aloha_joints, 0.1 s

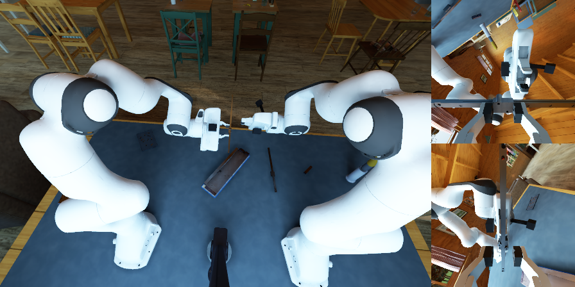R joints -2 11 14 138 99 82 -89, 507 -70 272, 0 100 0, 50 0 -87, 26. L joints -23 16 46 140 105 70 -186, 467 7 248, 1 -100 -1, 87 0 50, 26. Camera -87 7 904, 58 5 -81, 9 -100 0
[-0.402, 0.275, 0.798, 2.448, 1.826, 1.218, -3.249, 0.33, -0.036, 0.188, 0.244, 2.405, 1.724, 1.427, -1.556, 0.32]

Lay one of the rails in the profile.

[-0.420, 0.227, 0.777, 2.492, 1.777, 1.214, -3.236, 0.00, -0.078, 0.164, 0.196, 2.415, 1.625, 1.440, -1.535, 0.32]
